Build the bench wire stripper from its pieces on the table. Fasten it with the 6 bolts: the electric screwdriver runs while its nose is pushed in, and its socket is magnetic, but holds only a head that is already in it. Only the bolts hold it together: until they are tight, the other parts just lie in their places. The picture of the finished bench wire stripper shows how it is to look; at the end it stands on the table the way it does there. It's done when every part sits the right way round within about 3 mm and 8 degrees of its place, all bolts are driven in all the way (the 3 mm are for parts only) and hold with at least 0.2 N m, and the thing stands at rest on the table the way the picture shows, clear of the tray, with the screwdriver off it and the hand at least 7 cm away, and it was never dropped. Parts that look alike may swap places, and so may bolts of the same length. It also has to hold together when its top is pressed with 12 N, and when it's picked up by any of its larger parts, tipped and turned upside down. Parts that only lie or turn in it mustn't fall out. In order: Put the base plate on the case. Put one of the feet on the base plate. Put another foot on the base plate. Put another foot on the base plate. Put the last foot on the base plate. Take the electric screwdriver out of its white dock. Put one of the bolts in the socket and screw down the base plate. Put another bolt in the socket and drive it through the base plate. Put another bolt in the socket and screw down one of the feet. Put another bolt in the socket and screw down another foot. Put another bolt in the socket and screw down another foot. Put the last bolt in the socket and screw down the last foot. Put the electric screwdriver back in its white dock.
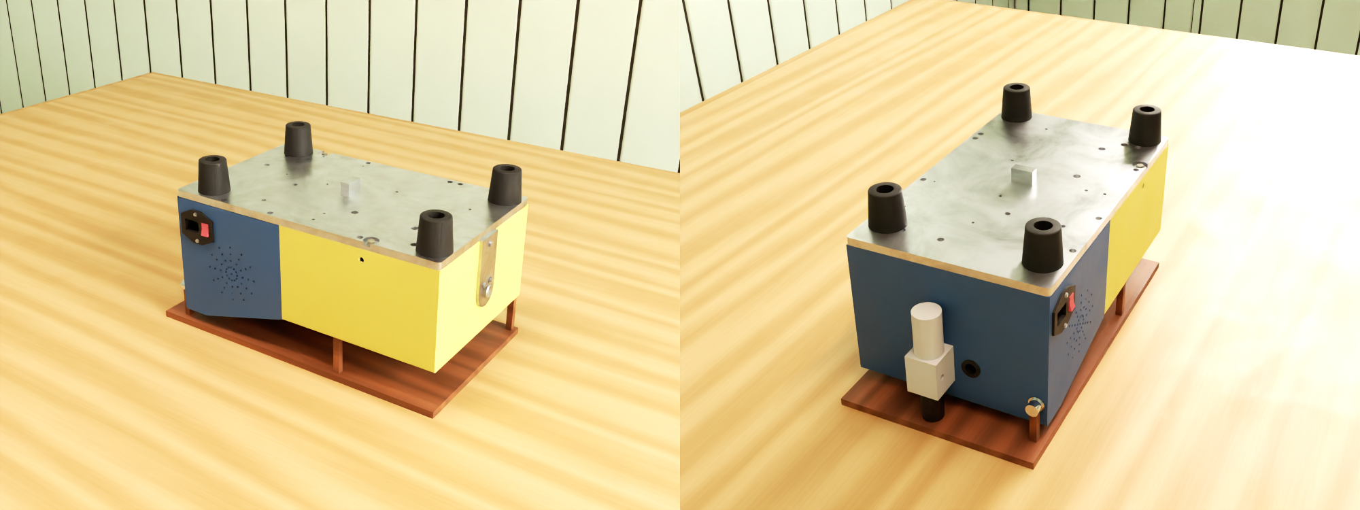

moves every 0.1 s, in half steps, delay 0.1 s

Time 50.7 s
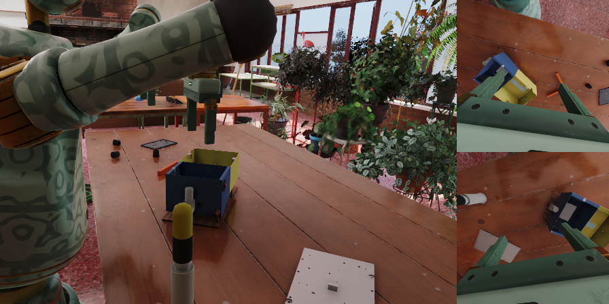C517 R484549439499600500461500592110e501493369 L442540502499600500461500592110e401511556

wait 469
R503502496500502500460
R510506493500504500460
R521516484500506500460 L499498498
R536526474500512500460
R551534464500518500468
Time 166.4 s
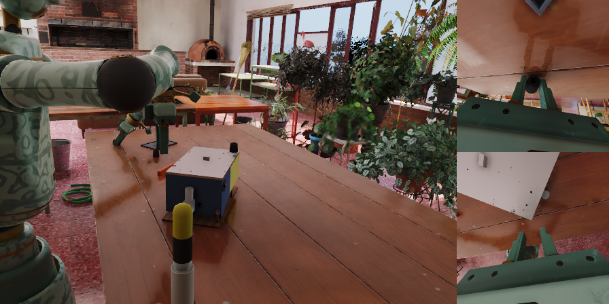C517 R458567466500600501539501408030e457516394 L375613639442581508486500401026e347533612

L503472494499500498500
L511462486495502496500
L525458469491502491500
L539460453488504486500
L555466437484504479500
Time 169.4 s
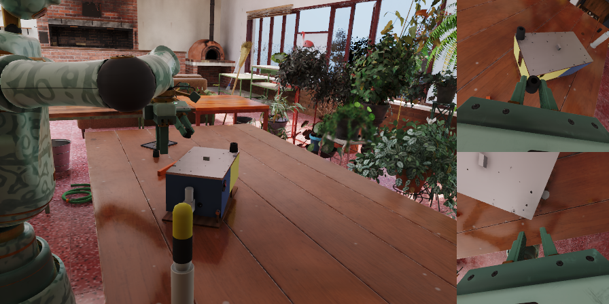C517 R459567466500600501539501408030e457516394 L471571533556562445434494425026e377549598

L530516466493500483500
L518528482497500490500
L507528492
L501520497
L498510501
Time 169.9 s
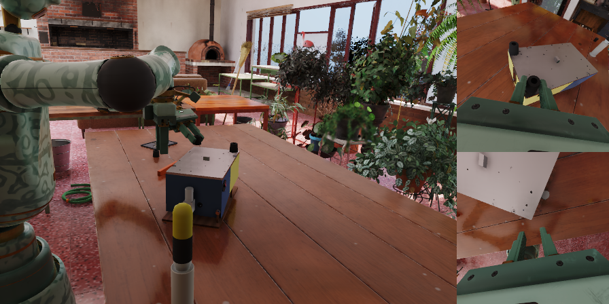C517 R459567466500600501539501408030e456516394 L478575525563552442433500426026e381556592

L498504501
hold
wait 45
L502500499
L503502501
L503504501499500498500
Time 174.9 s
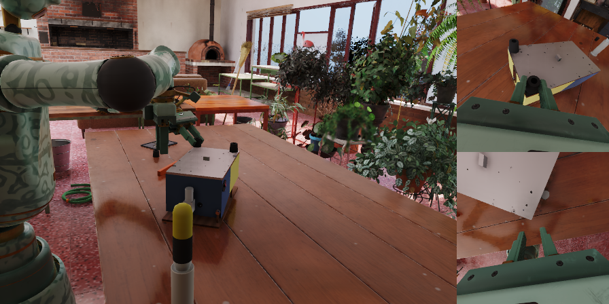C517 R458567466500600501539501408030e457516394 L478577525563552443433500426026e380556591

L502504499
L502506499
L500506500
hold
L500498500
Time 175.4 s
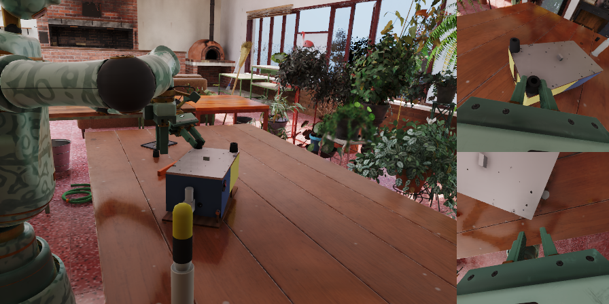C517 R459567466500600501539501408030e457516394 L479578525563551442433500426026e380557591

hold
hold
hold
L497498499
hold
hold
